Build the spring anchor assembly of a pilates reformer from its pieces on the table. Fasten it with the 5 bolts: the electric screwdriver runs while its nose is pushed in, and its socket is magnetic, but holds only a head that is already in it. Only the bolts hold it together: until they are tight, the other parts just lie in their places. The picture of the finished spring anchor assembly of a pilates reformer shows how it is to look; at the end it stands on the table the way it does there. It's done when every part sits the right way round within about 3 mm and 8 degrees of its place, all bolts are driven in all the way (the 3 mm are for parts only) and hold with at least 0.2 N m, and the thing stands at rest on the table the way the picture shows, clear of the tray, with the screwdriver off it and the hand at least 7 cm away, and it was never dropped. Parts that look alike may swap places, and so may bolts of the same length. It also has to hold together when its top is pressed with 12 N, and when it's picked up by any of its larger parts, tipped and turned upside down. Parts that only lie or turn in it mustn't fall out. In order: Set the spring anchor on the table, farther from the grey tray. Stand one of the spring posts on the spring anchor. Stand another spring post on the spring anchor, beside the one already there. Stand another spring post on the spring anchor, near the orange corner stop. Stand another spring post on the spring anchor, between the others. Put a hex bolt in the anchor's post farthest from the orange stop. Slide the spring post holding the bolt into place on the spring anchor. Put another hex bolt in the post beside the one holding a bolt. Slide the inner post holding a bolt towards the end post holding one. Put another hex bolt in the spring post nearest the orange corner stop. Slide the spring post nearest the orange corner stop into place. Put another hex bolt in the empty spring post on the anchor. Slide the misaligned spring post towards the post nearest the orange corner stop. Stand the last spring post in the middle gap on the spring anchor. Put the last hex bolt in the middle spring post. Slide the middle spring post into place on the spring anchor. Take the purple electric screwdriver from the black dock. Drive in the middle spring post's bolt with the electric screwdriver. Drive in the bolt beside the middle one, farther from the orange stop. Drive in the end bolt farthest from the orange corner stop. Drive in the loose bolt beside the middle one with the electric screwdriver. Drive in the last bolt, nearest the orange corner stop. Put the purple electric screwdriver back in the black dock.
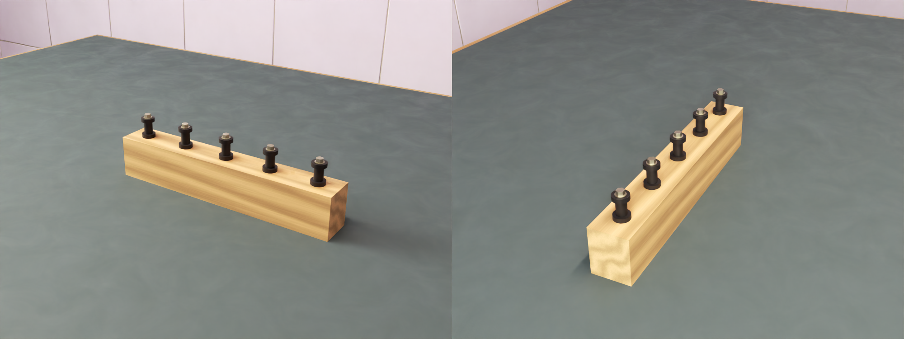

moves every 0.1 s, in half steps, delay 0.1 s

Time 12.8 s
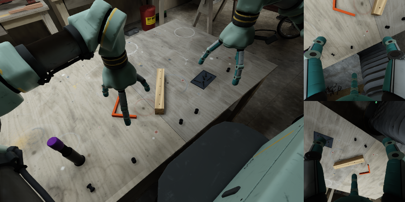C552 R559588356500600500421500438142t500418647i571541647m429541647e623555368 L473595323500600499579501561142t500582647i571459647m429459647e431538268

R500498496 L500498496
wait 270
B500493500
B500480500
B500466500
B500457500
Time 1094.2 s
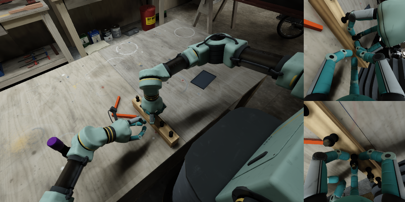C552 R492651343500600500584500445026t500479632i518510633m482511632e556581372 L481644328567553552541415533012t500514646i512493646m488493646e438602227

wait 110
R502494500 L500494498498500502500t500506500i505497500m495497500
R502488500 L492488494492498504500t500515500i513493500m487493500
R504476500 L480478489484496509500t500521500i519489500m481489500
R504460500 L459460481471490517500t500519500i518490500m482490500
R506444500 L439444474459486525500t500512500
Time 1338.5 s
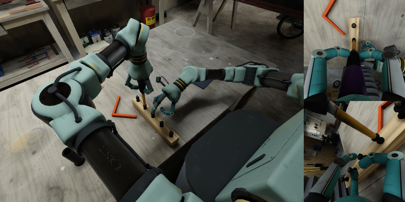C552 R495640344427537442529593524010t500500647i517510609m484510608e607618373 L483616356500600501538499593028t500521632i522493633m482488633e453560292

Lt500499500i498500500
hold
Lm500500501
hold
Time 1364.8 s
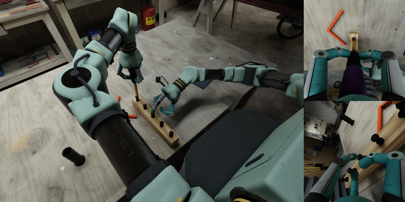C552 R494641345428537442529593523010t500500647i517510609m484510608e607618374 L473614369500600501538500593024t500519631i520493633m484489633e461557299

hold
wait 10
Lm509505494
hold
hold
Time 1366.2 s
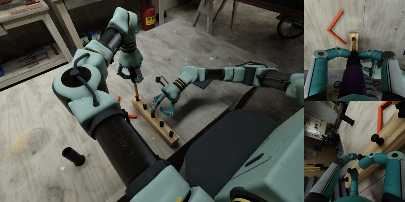C552 R494640345428537442529593523010t500500647i517510609m484510608e607618374 L473613369500600500538500592024t500519631i520493633m484489633e461557299

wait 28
Lt500492495
hold
hold
Li486508491
hold
hold
hold
hold
hold
hold
hold
hold
hold
hold
hold
hold
hold
L500500496
L500498496
L500492496
L500486496
L500482498i486508490
L500480498
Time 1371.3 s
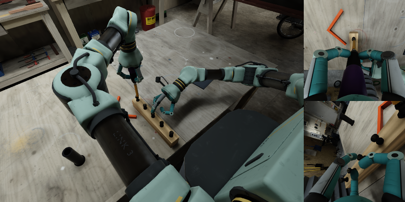C552 R494641345428537442529593523010t500500647i517510609m484510608e607618374 L473613369500600500538500592024t500519632i520494633m484489633e461557299

L502484498
hold
hold
hold
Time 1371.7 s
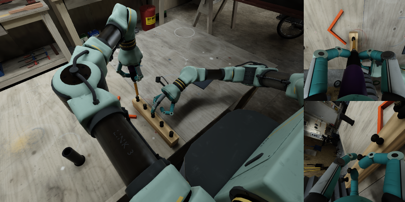C552 R494640345428537442529593523010t500500647i517510609m484510608e607618374 L473611369500600500538500592024t500519632i520494633m484489633e461555299

hold
hold
hold
hold
hold
hold
hold
hold
hold
hold
hold
hold
hold
hold
hold
hold
hold
hold
hold
hold
hold
hold
hold
hold
hold
hold
hold
hold
hold
hold
hold
hold
hold
hold
hold
hold
hold
hold
hold
hold
Li485508489
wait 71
L500498496502500502500
L500500494504500502500
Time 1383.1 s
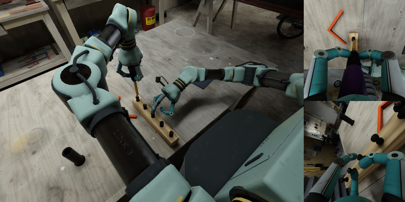C552 R494641345428537442529593523010t500500647i517510609m484510608e607618374 L473611369500600500538500592024t500519632i520494633m484489633e461555299

L500502492504500504500
L500502490506500504500
L500504490
L500508492
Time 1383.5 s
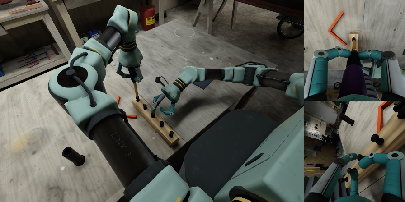C552 R494641345428537442529593523010t500500647i517510609m484510608e607618374 L473612369498600503538498592024t500519632i520494633m484489633e459556298

L500512494
L500514496
L500512496
L502512496i486508490
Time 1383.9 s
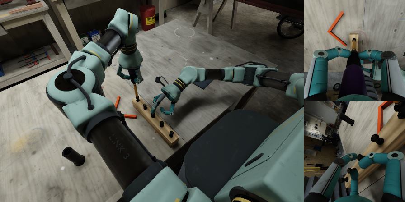C552 R494640345428537442529593523010t500500647i517510609m484510608e607618374 L473614368498600504538497592024t500519632i520493633m483489633e459557297

Li487508490
Li486508489
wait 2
Li486508490
hold
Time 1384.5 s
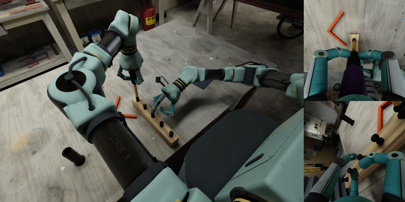C552 R494640344428537442529593523010t500500647i517510609m484510608e607618374 L473615368498600503538498592024t500519632i520493633m483489633e459558297

hold
hold
L500498496
L500492496
L500490496
Li486508489
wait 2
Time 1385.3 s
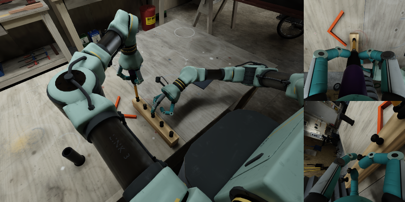C552 R494641345428537442529593523010t500500647i517510609m484510608e607618374 L473614368498600503538498592024t500519632i520494633m483489633e459557297

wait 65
L500498496
L500504496
L500508496
L500512496
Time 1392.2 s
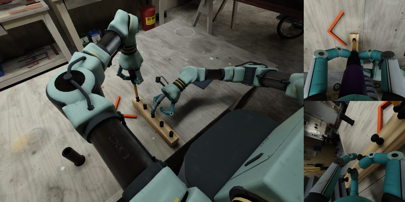C552 R494640345428537442529593523010t500500647i517510609m484510608e607618374 L473614368498600504538497592024t500519632i520494633m483489633e458558297

L500514496i486508490m510506493
hold
L500510498
L502510498
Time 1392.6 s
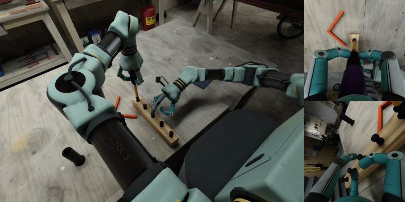C552 R494640344428537442529593523010t500500647i517510609m484510608e607618374 L473615368498600504538497592024t500519632i520493633m483489633e458558297

L502510498
L502512498
hold
L502512496
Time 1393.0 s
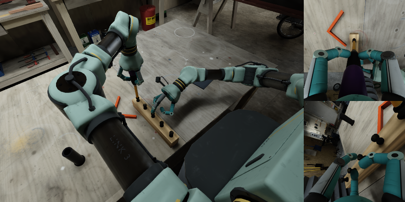C552 R494640344428537442529593523010t500500647i517510609m484510608e607618374 L473615368498600503538498592024t500519631i520493633m483489632e459558297

hold
L500510496
L500500496i487508491
L500490496
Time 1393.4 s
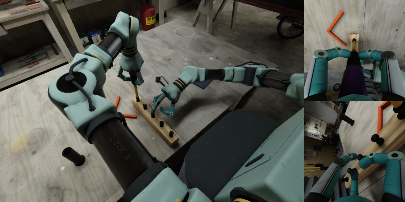C552 R494640344428537442529593523010t500500647i517510609m484510608e607618374 L473616368498600503538498592024t500519631i520493633m483489632e459558297

L500488496i486508490
hold
hold
hold
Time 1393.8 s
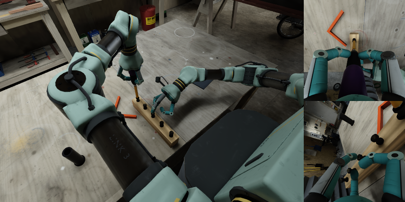C552 R494641345428537442529593523010t500500647i517510609m484510608e607618374 L473615368498600503538498592024t500519632i520494633m483489633e458558297

hold
hold
hold
hold
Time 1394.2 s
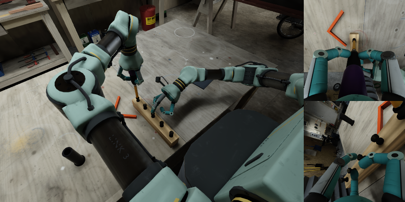C552 R494641345428537442529593523010t500500647i517510609m484510608e607618374 L473615368498600503538498592024t500519632i520494633m483489633e458558297

hold
hold
hold
hold
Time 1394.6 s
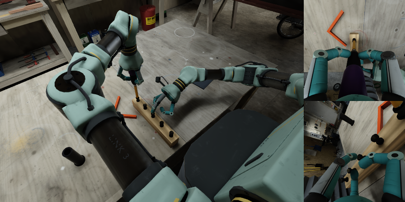C552 R494641345428537442529593523010t500500647i517510609m484510608e607618374 L473615368498600503538498592024t500519632i520494633m483489633e458558297

hold
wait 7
Lt500494497i490506493m507504496
L500494498t500498499i497502498m502501499
L498494498t500501500i501500500m499500500
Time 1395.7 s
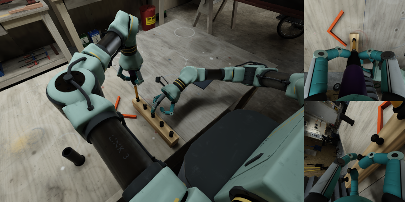C552 R494641345428537442529593523010t500500647i517510609m484510608e607618374 L473615368498600503538498592025t500519632i520494633m483489633e458558297

L498494500i501499500m499500500
L496494500
L498496500498500498500
L500498498496500498500m501500499
